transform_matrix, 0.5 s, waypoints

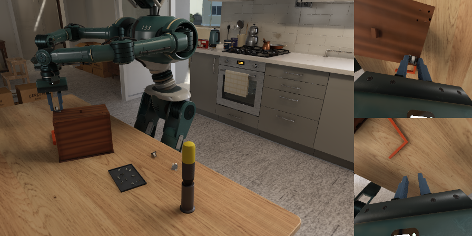R 483 -264 231, 1 -1 -100, 76 -65 1, 26. L 559 7 201, -1 1 -100, 93 -36 -1, 24. Base. Camera 895 1104 577, -63 -68 -38, -73 68 1
right matrix: 0.654 0.756 0.010 0.483 0.756 -0.654 -0.007 -0.264 0.001 0.013 -1.000 0.231; gripper: 0.026
left matrix: 0.358 0.934 -0.006 0.559 0.934 -0.358 0.007 0.007 0.005 -0.008 -1.000 0.201; gripper: 0.024
base: 0.000 0.000 0.000

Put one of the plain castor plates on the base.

right matrix: 0.654 0.756 0.010 0.483 0.757 -0.654 -0.007 -0.264 0.001 0.013 -1.000 0.237
left matrix: 0.356 0.934 -0.006 0.562 0.934 -0.356 0.005 0.015 0.003 -0.007 -1.000 0.282
